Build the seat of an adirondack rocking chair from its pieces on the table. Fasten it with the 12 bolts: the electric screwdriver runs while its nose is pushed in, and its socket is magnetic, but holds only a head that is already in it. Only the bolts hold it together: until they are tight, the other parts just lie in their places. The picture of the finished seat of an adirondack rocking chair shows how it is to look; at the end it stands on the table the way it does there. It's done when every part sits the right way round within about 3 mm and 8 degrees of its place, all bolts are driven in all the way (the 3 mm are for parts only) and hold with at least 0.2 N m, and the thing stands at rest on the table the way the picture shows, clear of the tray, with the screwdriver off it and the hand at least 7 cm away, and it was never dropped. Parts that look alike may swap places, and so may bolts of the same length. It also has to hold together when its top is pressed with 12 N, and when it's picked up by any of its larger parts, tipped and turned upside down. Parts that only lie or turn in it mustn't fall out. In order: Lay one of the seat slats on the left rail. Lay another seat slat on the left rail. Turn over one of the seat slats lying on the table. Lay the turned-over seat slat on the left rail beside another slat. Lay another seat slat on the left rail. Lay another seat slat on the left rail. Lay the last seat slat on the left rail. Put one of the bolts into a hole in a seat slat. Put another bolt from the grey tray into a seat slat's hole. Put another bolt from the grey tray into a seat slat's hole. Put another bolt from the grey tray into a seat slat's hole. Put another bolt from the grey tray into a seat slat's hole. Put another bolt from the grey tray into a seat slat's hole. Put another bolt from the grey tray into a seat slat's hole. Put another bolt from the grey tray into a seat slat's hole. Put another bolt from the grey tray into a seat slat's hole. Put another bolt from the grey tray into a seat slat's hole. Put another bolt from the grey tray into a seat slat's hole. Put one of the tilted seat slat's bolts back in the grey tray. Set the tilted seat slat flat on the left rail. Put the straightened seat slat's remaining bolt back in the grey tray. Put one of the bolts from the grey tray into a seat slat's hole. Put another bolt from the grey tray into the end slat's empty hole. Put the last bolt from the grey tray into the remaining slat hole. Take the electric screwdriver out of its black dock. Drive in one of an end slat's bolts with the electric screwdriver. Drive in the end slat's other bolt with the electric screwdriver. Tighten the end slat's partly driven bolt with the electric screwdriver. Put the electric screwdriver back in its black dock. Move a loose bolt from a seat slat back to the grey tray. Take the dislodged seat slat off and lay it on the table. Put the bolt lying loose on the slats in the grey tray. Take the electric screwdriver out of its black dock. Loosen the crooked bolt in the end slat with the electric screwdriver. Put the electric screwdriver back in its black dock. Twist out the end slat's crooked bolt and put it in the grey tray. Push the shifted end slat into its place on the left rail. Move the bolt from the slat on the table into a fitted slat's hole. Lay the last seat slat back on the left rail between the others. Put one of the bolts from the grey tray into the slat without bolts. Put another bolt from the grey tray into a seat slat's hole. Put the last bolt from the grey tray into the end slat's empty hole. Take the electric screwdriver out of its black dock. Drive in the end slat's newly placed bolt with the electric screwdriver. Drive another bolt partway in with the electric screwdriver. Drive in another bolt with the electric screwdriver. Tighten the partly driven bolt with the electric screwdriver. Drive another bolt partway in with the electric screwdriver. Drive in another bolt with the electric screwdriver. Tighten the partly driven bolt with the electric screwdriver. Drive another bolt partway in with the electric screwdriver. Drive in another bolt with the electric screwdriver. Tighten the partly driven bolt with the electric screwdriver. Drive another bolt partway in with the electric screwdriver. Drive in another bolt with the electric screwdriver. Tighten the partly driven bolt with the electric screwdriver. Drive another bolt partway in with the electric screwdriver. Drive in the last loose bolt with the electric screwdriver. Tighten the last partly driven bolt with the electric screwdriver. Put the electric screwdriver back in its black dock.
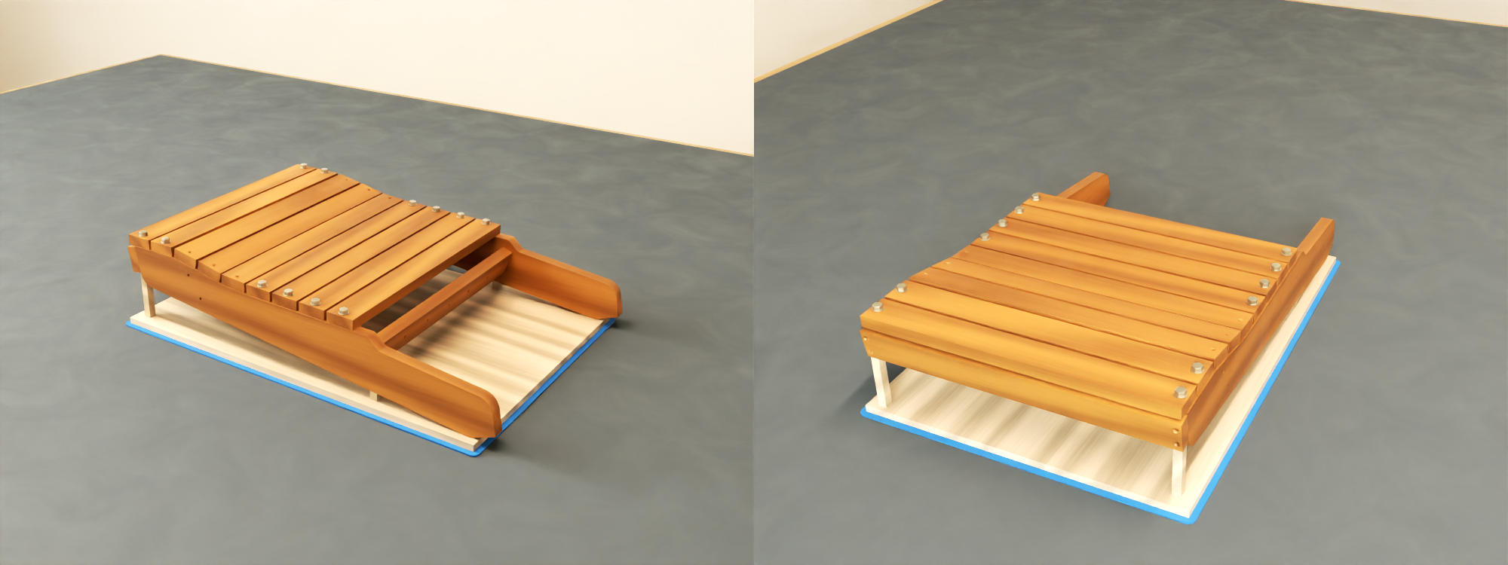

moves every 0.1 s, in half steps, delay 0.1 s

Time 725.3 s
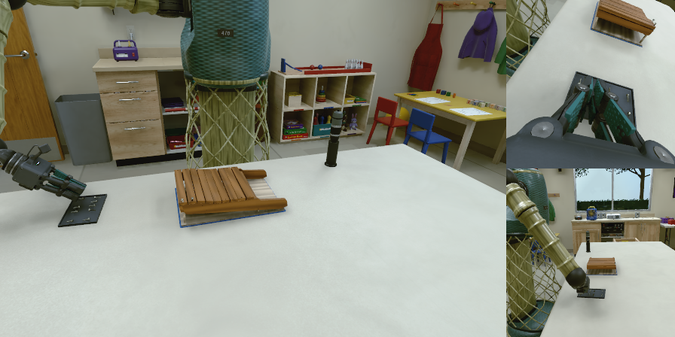C526 R372615450577562517522499403006e319482512

R531460514535540516500
R533474516539546518500
R535484518541550517500
R535488518539550516500
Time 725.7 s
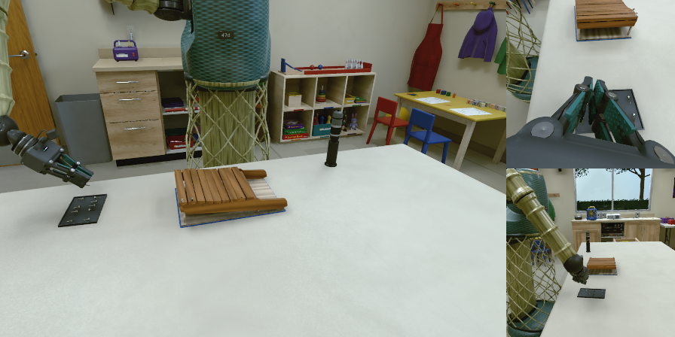C526 R379606453574567511493524403006e320468513

R537490518539552516500
R535492518539552514500
R535492518537554512500
R535494520535554510500
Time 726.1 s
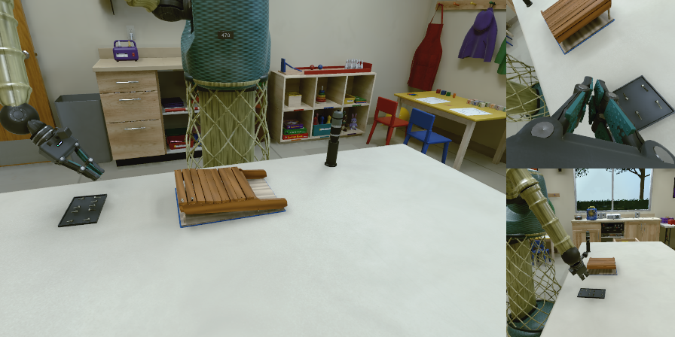C526 R386604457569573503454547425006e326457510

R537492520535554510500e533458480
R537492520535556510500
R537494516533558508500
R535496520532558506500
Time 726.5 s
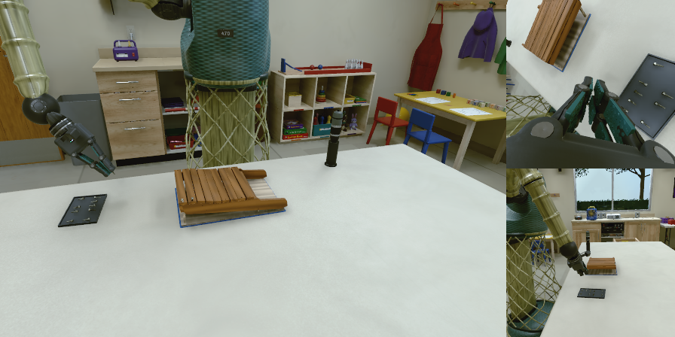C526 R394603460563578496427558464006e333448506

R535492518530558504500
R537492518530558502500
R537494518528558502500
R535494518528560500500
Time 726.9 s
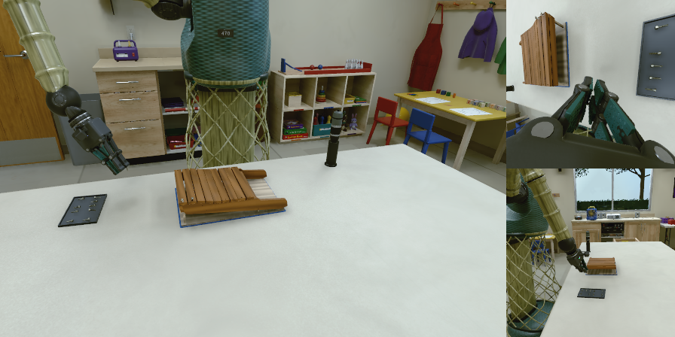C526 R401602464557581488420558513006e335444506

R535494518526560498500
R535494516524562499500
R535494518524562497500
R537494520524562495500
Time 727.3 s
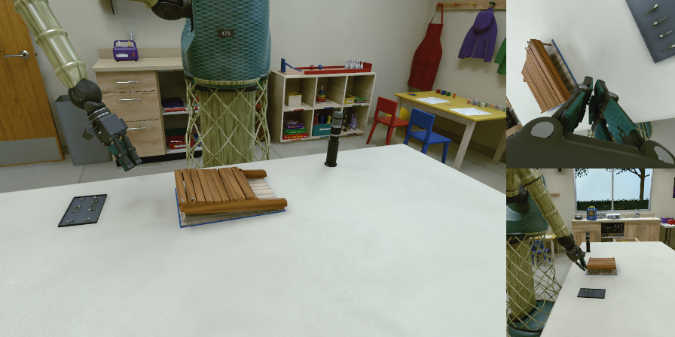C526 R409601468549585480436551558006e328448511

R537492520522562493500e410614574
R535492518520562493500
R535492516517564491500
R535494518515564491500
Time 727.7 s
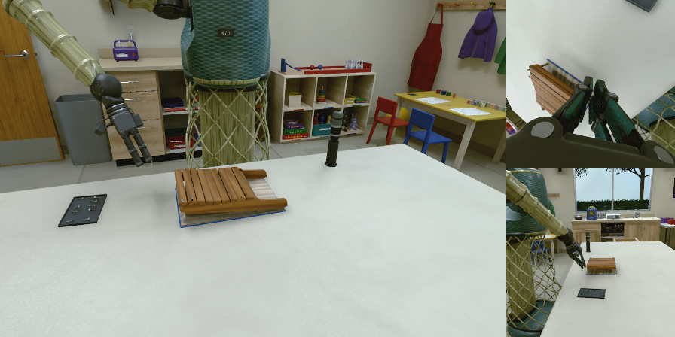C526 R417599472542587474473539588006e311470524

R535492518513564489500
R537492518513564487500
R537494518513564485500
R537496520511564485500
